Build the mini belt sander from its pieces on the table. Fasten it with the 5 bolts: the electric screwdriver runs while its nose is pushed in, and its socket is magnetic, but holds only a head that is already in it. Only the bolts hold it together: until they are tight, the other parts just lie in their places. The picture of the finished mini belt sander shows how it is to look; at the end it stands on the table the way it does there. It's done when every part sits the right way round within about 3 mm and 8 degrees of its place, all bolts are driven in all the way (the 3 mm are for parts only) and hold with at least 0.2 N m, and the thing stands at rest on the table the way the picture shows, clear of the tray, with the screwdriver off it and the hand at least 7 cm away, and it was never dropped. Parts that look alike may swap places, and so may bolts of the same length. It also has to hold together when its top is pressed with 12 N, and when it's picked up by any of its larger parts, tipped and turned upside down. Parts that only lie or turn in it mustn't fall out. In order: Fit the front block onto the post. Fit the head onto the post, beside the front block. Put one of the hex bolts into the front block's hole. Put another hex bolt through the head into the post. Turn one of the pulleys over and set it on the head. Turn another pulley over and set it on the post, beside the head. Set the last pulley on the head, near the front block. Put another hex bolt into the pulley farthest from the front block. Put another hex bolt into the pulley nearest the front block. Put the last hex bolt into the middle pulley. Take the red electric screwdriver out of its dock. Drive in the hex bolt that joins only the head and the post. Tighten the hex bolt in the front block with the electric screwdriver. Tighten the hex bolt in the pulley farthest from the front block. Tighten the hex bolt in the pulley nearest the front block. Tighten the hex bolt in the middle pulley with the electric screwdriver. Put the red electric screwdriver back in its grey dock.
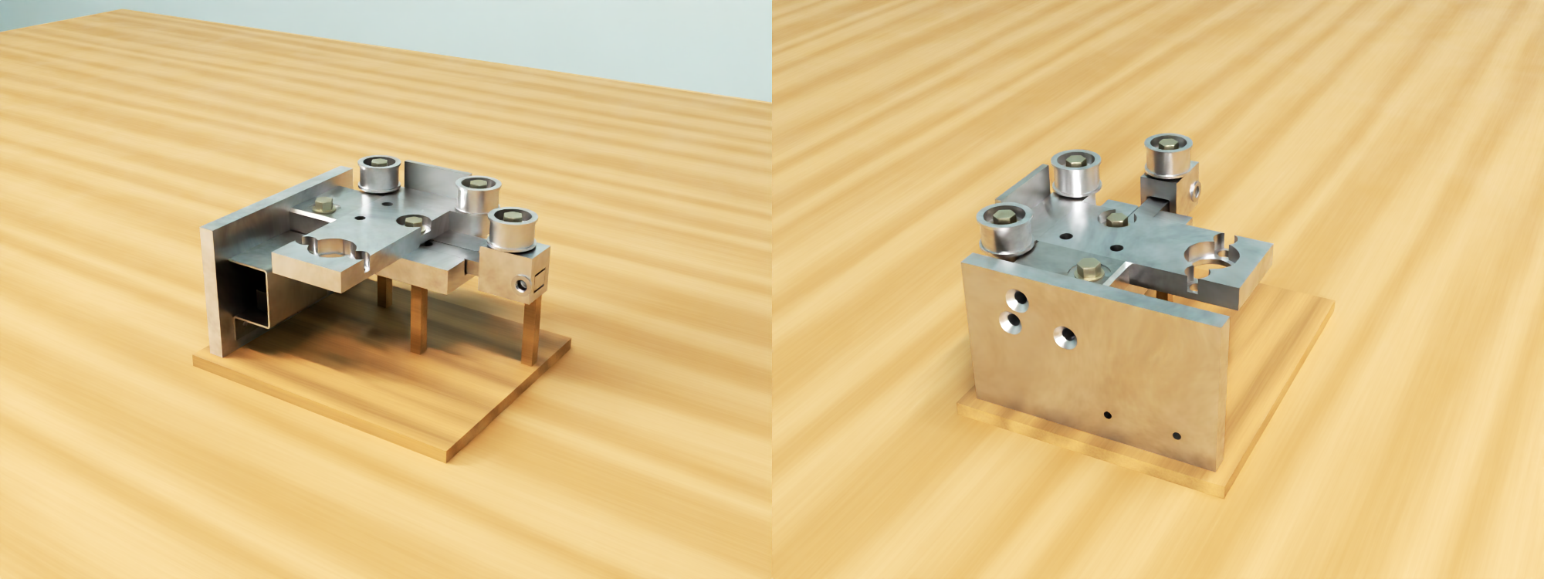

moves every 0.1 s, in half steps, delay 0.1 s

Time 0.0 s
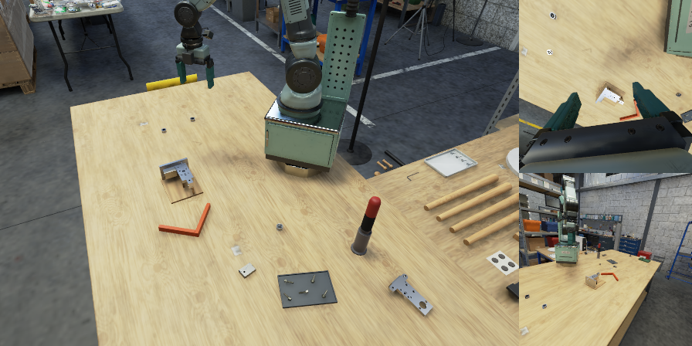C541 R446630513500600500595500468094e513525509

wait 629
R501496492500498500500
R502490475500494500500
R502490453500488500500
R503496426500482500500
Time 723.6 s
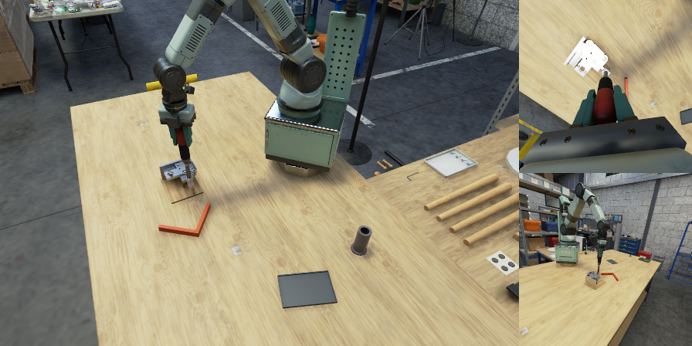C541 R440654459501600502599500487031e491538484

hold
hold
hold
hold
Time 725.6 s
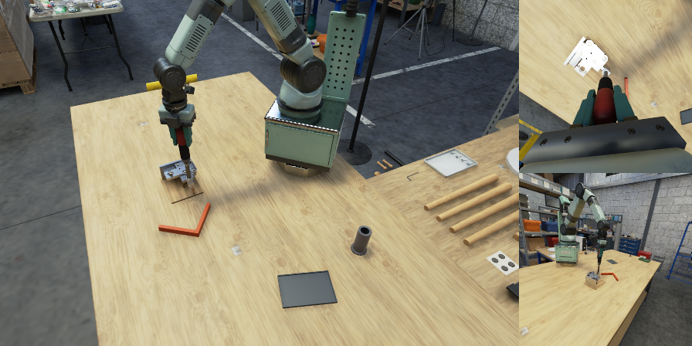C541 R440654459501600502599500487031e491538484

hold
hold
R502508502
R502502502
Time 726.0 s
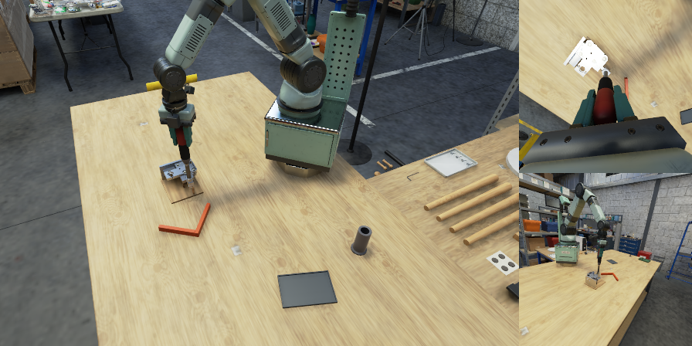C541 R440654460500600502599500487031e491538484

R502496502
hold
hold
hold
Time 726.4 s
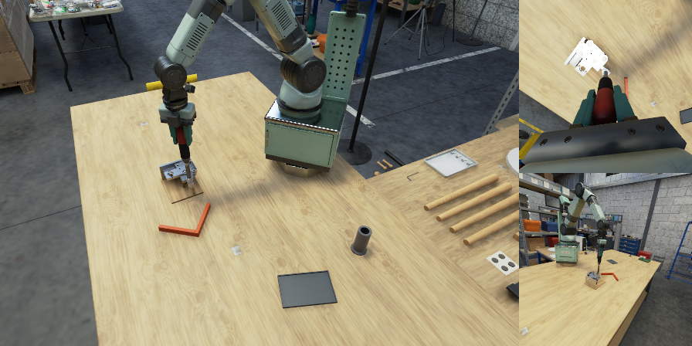C541 R440653460500600502599500487031e492537485

hold
hold
hold
hold
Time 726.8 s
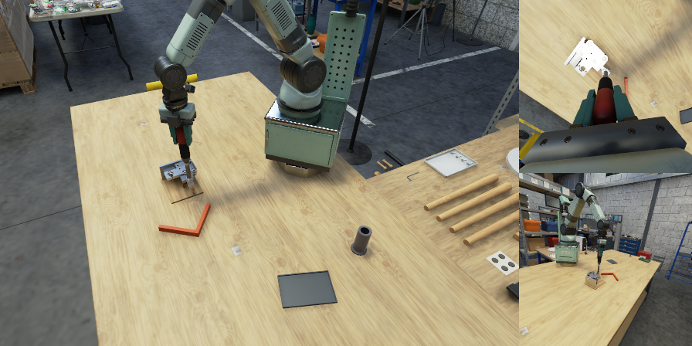C541 R440653460500600502599500487031e492537485

hold
R500504500
R500506500
R500508500
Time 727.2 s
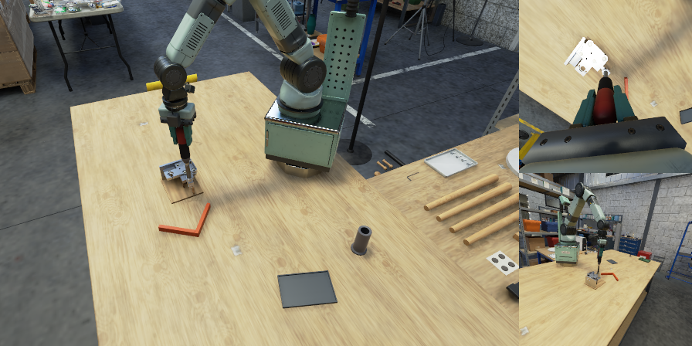C541 R440654460500600502599500487031e492537485

R500510500
hold
R500508502
R500508502
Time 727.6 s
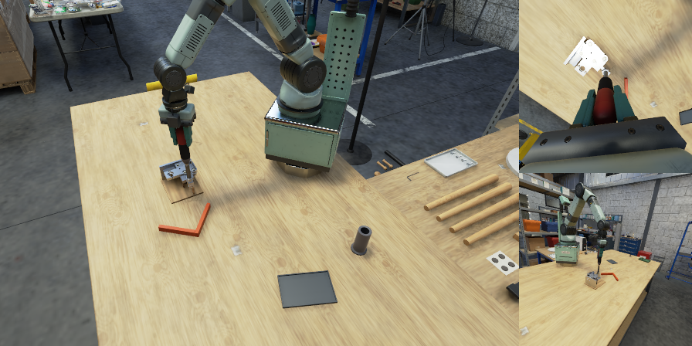C541 R440654460500600502599500488031e491538485

R502510502
R502510500
hold
R500510500
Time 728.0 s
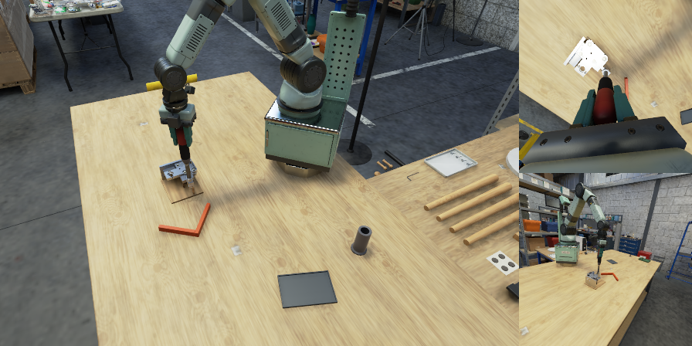C541 R440654460500600502599500487031e491538484

hold
hold
hold
hold
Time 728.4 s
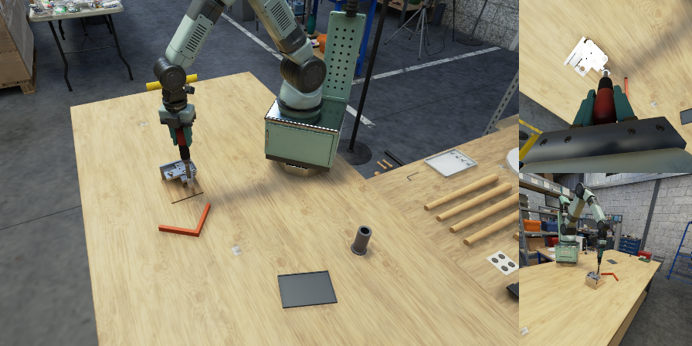C541 R440654459500600502599500487031e491538484

hold
hold
hold
hold
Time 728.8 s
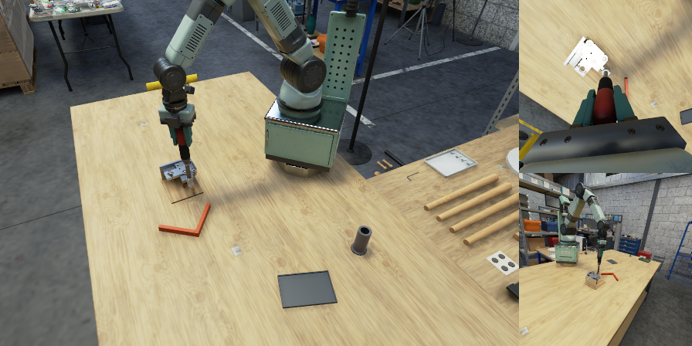C541 R440654459501600502599500487031e491538484

hold
hold
hold
hold
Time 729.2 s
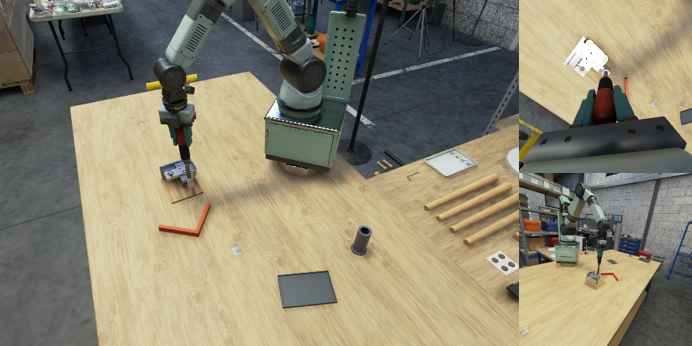C541 R440654459500600502599500487031e491538484

hold
hold
hold
hold
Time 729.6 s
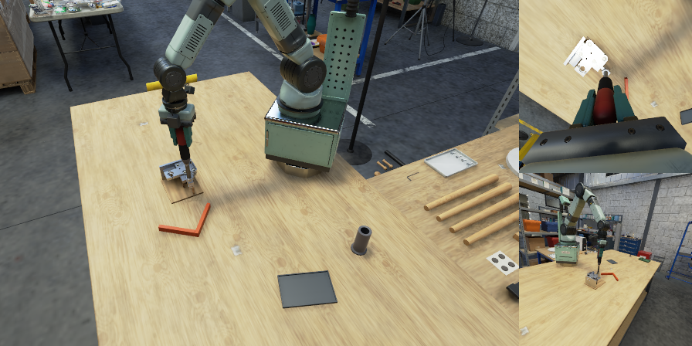C541 R440654459500600502599500487031e491538484

hold
hold
hold
hold
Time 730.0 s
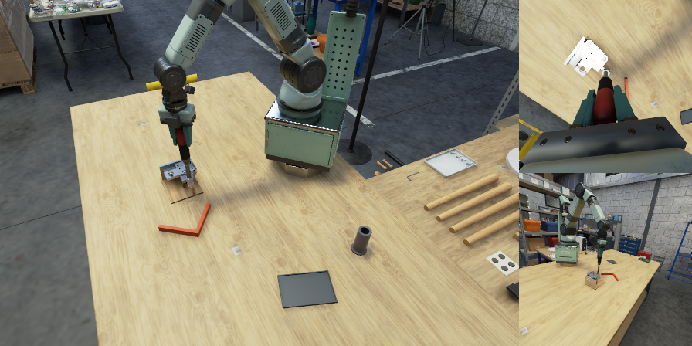C541 R440654459500600502599500487031e491538484

hold
hold
hold
hold
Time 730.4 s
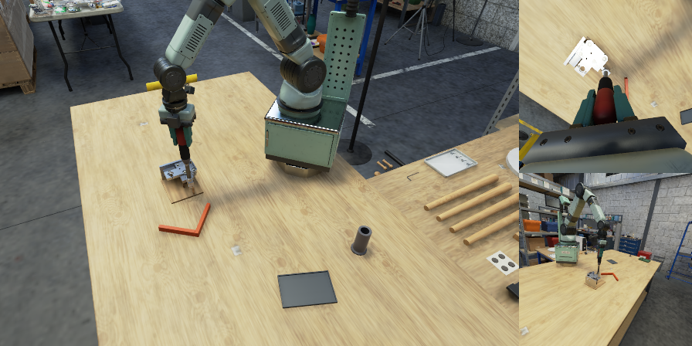C541 R440654459500600502599500487031e491538484

hold
hold
hold
hold
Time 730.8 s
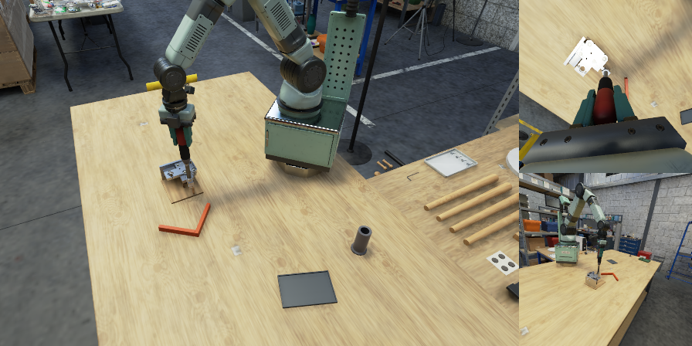C541 R440654459500600502599500487031e491538484

hold
hold
hold
hold
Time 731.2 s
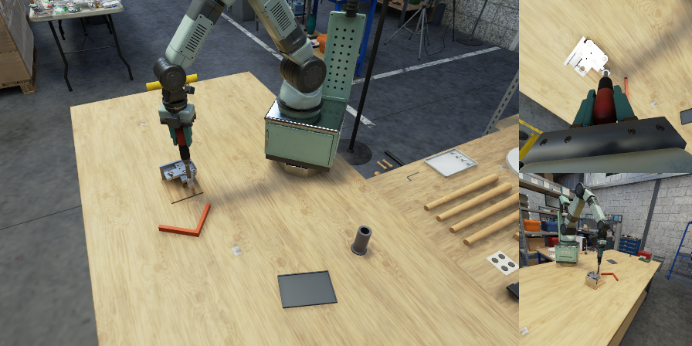C541 R440654459500600502599500487031e491538484

hold
hold
hold
hold
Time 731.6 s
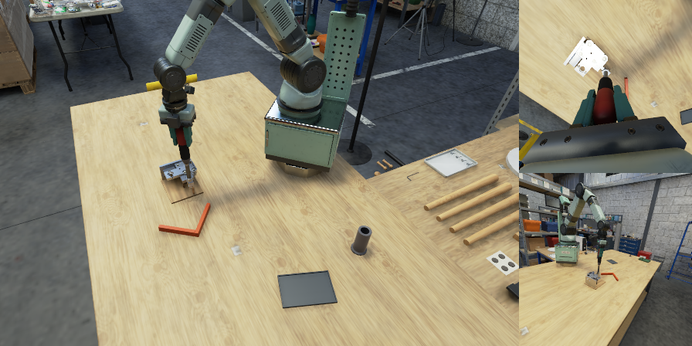C541 R440654459500600502599500487031e491538484

hold
R502508502500496500500
R502502502500494500500
R502468502
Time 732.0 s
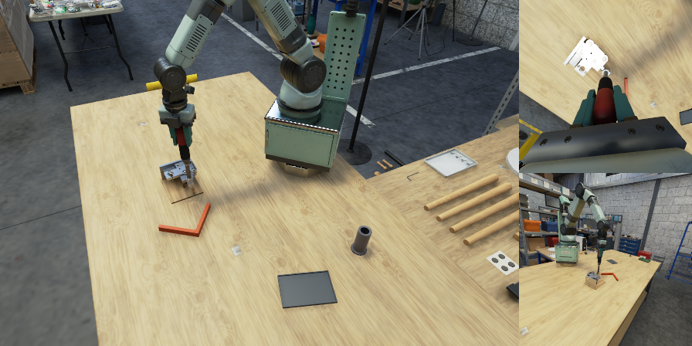C541 R440654460500600502599500489031e491538485

R504436501500498500500
R502444500
hold
hold
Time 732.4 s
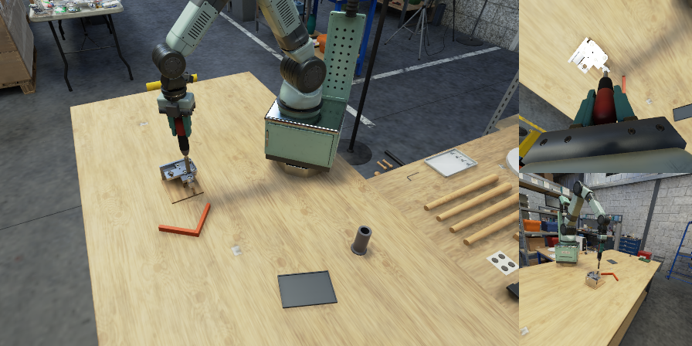C541 R441645460500600502600500490031e496534487

hold
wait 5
R504488497
R509474492502500498500
R524462475503500495500
